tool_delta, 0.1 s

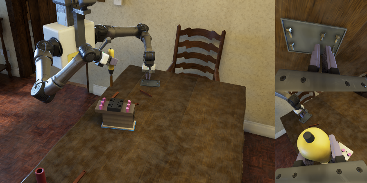R -114 640 1405, 67 47 57, 64 0 -76, 35. L 118 988 1889, 0 100 2, -99 -1 10, 10. Base. Camera 1046, 2 51 86, 100 -4 0

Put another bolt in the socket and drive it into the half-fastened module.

R501500499500500500484 L500500500500500500501
